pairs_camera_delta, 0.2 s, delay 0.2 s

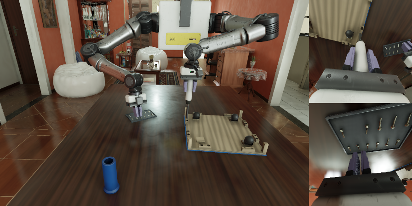R -85 57 969, 10 97 20, 87 -18 46, 8. L 167 -69 901, -2 93 36, -100 -2 1, 30. Base. Camera 466, 1 -92 -39

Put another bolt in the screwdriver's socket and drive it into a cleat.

R: position x=+0 y=+0 z=+0 grip=+1 | L: position x=+1 y=-3 z=+0 rotation rx=+0.1 ry=+0.0 rz=+0.1 grip=-29 | base forward=+0 left=+0 turn_left=+0.0
